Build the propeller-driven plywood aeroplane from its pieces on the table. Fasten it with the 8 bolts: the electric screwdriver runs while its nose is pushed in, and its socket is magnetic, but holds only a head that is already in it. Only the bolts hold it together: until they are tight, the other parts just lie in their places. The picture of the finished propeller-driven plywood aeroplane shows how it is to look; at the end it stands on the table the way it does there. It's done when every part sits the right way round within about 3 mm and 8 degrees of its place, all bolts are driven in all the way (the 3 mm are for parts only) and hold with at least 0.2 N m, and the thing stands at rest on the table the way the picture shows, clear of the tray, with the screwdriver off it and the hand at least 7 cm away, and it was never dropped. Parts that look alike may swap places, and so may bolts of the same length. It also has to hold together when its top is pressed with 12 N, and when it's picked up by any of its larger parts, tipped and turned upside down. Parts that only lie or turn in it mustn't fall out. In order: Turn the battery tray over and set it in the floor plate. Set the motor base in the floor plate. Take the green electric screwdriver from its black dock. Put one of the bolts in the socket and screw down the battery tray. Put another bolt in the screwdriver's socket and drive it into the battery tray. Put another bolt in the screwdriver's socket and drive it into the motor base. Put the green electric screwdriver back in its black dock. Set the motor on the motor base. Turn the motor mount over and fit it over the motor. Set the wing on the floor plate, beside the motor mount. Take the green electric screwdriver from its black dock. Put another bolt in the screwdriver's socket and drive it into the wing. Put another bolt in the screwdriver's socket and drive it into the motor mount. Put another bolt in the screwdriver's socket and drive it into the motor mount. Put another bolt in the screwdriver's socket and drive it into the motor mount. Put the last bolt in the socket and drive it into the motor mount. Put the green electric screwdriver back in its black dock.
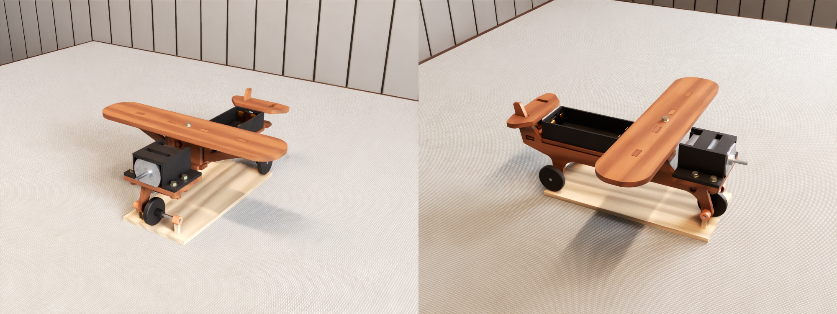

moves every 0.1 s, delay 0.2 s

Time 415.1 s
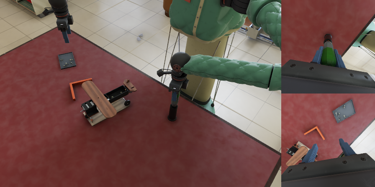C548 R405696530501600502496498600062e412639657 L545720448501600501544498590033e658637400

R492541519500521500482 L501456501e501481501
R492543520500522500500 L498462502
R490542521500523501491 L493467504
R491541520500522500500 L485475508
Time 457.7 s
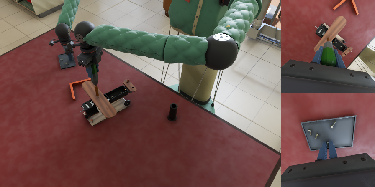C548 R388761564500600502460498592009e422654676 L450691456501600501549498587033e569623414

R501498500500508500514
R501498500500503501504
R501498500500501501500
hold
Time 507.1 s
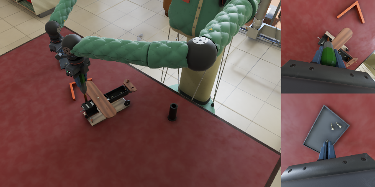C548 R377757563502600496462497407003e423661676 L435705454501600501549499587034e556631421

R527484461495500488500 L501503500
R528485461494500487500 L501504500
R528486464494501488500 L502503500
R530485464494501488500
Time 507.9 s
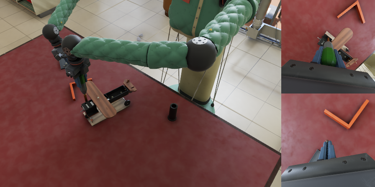C548 R401744531536591480459496409003e418670662 L435706454501600501550499587034e556632421

R529484464494501487500 L502502500
R529483464494501488500 L502502500
R529483462494501488500 L502503500
R529483461494501487500
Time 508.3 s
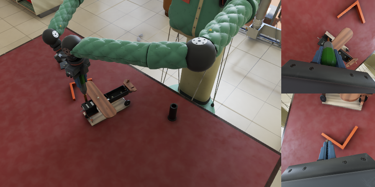C548 R413738515552581472458497410003e416677652 L435706454502600501549498587034e555632421

R528484462494500488500
R528484463494500488500e500519468
R529485464494501487500
R528487465494501487500
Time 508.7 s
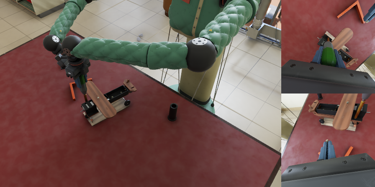C548 R427730496568565465457497410003e416686638 L435707454501600501549498587034e555632421

R528491466494501488500 L501502500
R528492465494501488500
R527493467494500488500
R524497471495500489500 L502502500
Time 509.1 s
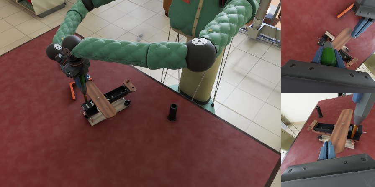C548 R438726482577550460455498411003e417693630 L435707454502600501549498587034e555632421

R518501477497501492500
R512504485498501495500 L502503501
R505505494
R502504498
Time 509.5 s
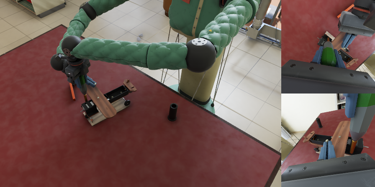C548 R447726470583535457455499411003e421703619 L435707454502600501549498587034e555632421

R501503500 L501502500
R500502500 L502503499
R500502499
hold
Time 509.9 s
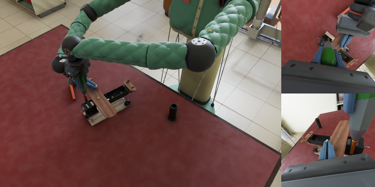C548 R447728470583534457454499411003e422705618 L435707455502600501550499587034e555632421

R501500501
hold
hold
hold
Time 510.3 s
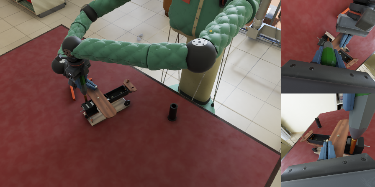C548 R447729469583534457454499411003e422705617 L435707454501600501549498587034e555632421

L502502500
hold
L501502501
hold
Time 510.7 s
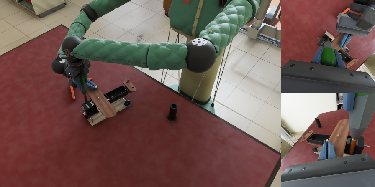C548 R447729470583534457454499411003e422705618 L435708454501600501549498587034e555632421

hold
L502502500
hold
hold
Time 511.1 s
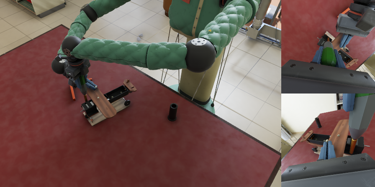C548 R447729470583534457454499411003e422705618 L435708455502600501549499587034e555632421

hold
hold
hold
hold
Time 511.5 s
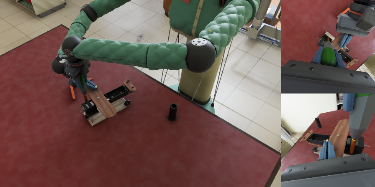C548 R447729470583534457454499411003e422705618 L435708455502600501549499587034e555632421

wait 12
R501499500 L502501501
hold
R501500500 L502499500
L502497500
R502500500 L502496500
L501494499
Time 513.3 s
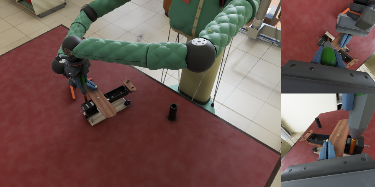C548 R447729469583534457454499411003e422705618 L435707455501600501549499587034e555632421

L501489500
L501483500
R501498500 L502476502
R501495500 L503471503
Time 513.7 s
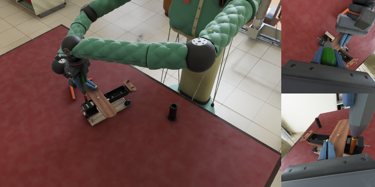C548 R447729469584534457454499411003e423706618 L435706454502600501549498587034e555631421

R501489502e498496494 L502464501
R501485505499500499500 L502461500
R499486514498500498500 L504465506
R497491525498501496500 L505472514
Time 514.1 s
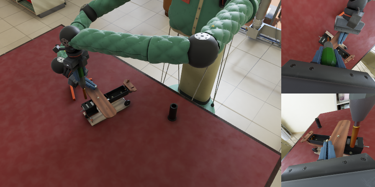C548 R447727470583534457454499411003e422704618 L435694455501600501550499587034e556625421

R492496536497502494500 L505481523
R491502543496502492500 L506490531
R491505544496502492500 L508494537
R493504538496502493500 L509495540
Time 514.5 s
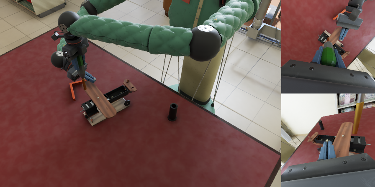C548 R444724480584528454453498412003e422703629 L436682461501600501550499587034e556619422

R496503528497501495500 L509496541e486499511
R498502516499500497500e502500507 L507497541
R500500507 L507498540
R501499502500500500500 L507498537
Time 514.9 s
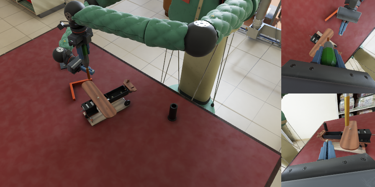C548 R441726496585517450450499414003e426704645 L439681478501600500549499587034e553617425

L507501531
L505502524
L503503513
L502503504
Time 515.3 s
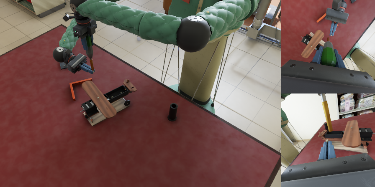C548 R440726498585516450450499414003e426702646 L441682494501600500550499587034e548616429

R501498500 L502501500
L502499500
hold
hold
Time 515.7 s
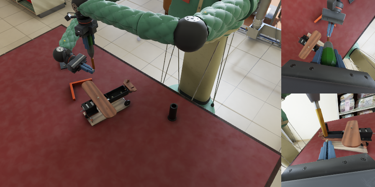C548 R440726498585516450450499414003e426702646 L441684497501600501549499587034e547617429

hold
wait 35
R502498500
R504498500499500500500
R505496499
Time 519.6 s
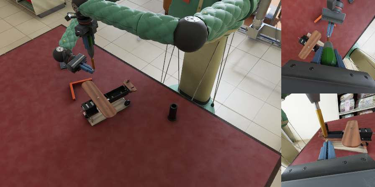C548 R440726498585516450450499414003e426702646 L441684497501600501549499587034e547617429

R506494497499500499500
R505493497
R504494498
R502495499
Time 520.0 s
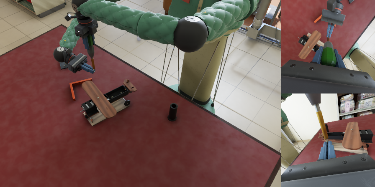C548 R442725497585514450450498414003e426703646 L442684497501600501549499587034e547617429

hold
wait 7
R501497500
R502496501
R502496500
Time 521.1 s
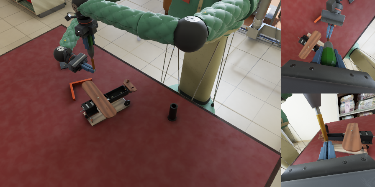C548 R442724497585514450450498414003e426703646 L442684497501600501549499587034e547617429

hold
R501497500
R500497501
hold
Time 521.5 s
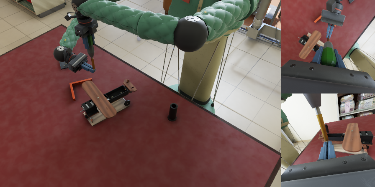C548 R442724497585515450450498414003e426702646 L442684497501600501549499587034e547616430

hold
R501496499
R502496499
R503497500
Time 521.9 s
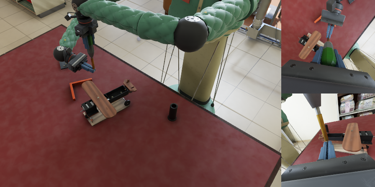C548 R442724497585515450450499414003e426702646 L441684497501600501549499587034e547617429

R503497502
R501497502
R500497501 L502499500500495501500
R501497499 L502499500500476500500
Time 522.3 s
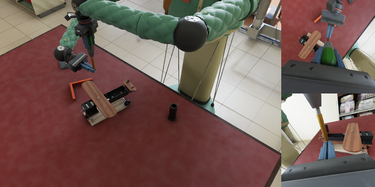C548 R442723497585515450450498414003e426702646 L442684497501600501550498587034e547617429

L502498500500458500500
L502498501500451500500
R501496500 L502499501500450500500
L502499501500449500500e494494506
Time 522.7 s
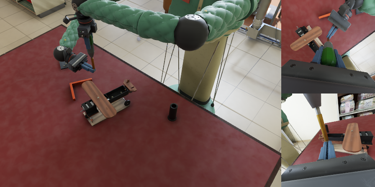C548 R442723497585515450450499413002e426702646 L442683498500600501508499600034e547615430

L502498501500457500500
L502499500500481499500
L502499500500503499500
L501499500500511500500
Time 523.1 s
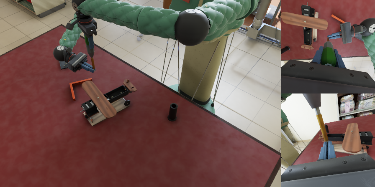C548 R442723497585515450450498414003e426702646 L442683499499600501445499583034e547611430

L501499500500511500500
R502497500
hold
hold
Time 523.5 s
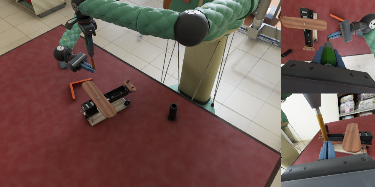C548 R442723497585515450450498414003e426702646 L442683498500600501456499590034e547611431

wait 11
R502499500
R502500501
R502501501
R502502501
hold
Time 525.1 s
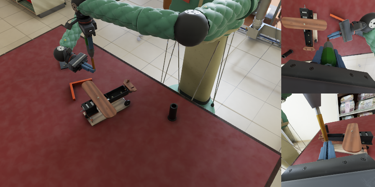C548 R442723497585514450450498414003e426702646 L442684498500600501456499590034e547612431

hold
hold
hold
hold
hold
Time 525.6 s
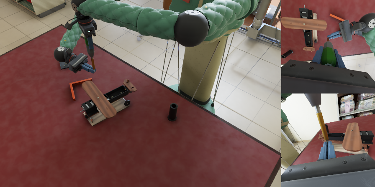C548 R442724497585514450450498414003e426703646 L442684498500600501457499590034e547612431

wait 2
R501498500
R501496500
R501495500
R501496500
R501497500
R501497500
R501497500
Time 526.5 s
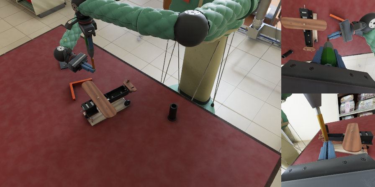C548 R442723497585514450450498414003e426702646 L442684498500600501457499590034e547612431

R502497499
R503497500
R503497501 L502498501
R501497502
R499497502
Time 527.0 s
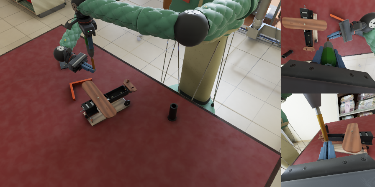C548 R442723497585515450450498414003e426702646 L442683498500600501457499590034e547612431

hold
R500498499
R501498499 L502499500500512499500
R502497500 L503499500500532499500
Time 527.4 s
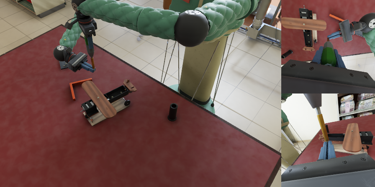C548 R442723497585515450450498414003e426702646 L442683498499600501457498590034e547612430

R502496501 L503499500500545499500
L502499500500549500500
R501496500 L502498500500551500500
R501496500499500499500 L501499500500550500500
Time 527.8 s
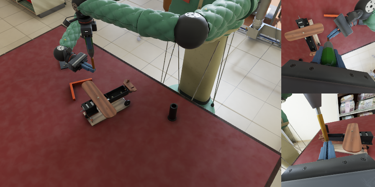C548 R442723497585515450450498414003e426702646 L442683498500600501497499600034e547614430

L501499500500535500500
L501498501501508500500
L502498501500492500500
L502498501500488500500e495500504
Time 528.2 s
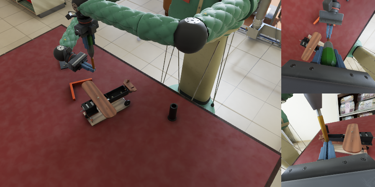C548 R442723497585514450450498414003e426702646 L441684497501600500560499580034e547618429

L502498500501491500500
hold
L502499500500499500500
hold
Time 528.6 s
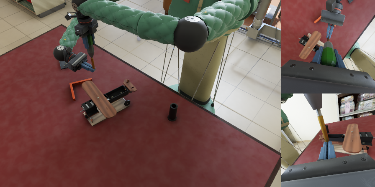C548 R442722497586514450450498413003e426702646 L441683497501600501550499587034e547617429

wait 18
R501497500500500500514
R501498500500500500509
hold
hold
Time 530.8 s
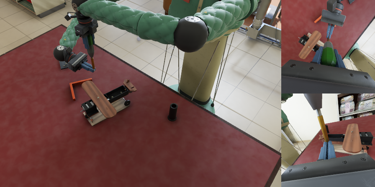C548 R442722497586514450450498414003e426702646 L441684497501600501549499587034e547617429

hold
R500498502
R497498504
R492498507502500500500 L502497497
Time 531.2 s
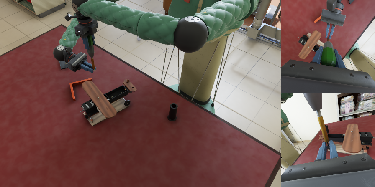C548 R442722497586514450450498414012e426702646 L442684497501600501549499587034e547617429

R487498510504501500500 L502497492
R484499513511503500500 L501498482
R484502516520504499500 L501498471
R485506517528506499500 L501498463
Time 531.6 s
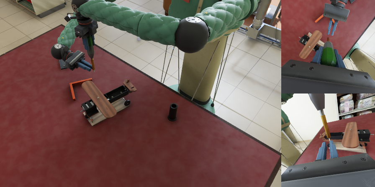C548 R437722501585516450449503414012e425700648 L442684495501600501549499587034e548617429

R483508519534509499500 L501499458
R482509521536512499500 L501500457
R482508522536514499500 L501500458
R481509522535516499500 L500500460
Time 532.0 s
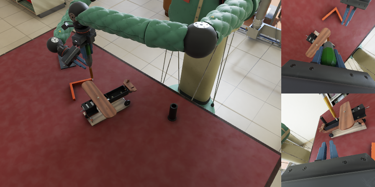C548 R429726508580537452440540430012e421688653 L441685478501600501549499587034e554618424

R481510521534517500500 L499501462
R482510520532519501500 L499501463
R482509520532521501500 L500501462
R483509519530523502500 L501502465
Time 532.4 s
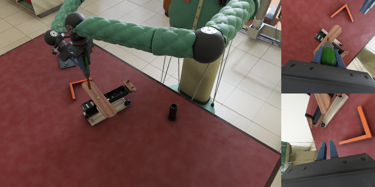C548 R420732518569560459429566477012e419676659 L441686460501600501549499587034e559620420

R483508519529525503500 L501503465
R482508521529526504500 L501505468
R480508522527527504500 L501507474
R479508522525529505500 L501510483
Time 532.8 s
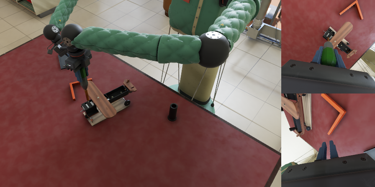C548 R411737526554578469429562533012e418668663 L440689444501600501549499587034e563623417

R480509522524530506500 L501514493
R482508521521531507500 L501515498
R483507521519532508500 L501514499e490510505
R482506522518533509500 L501510499
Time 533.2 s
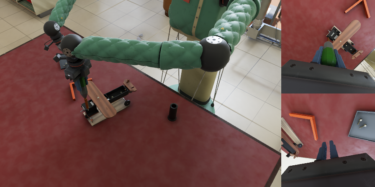C548 R401742536536591481452536580012e418662666 L440695438501600501549499587034e565626416

R482506523516533510500 L502505499
R482507523514533511500 L502501499
R483508522512531511500
R485510518510527510500 L501498501
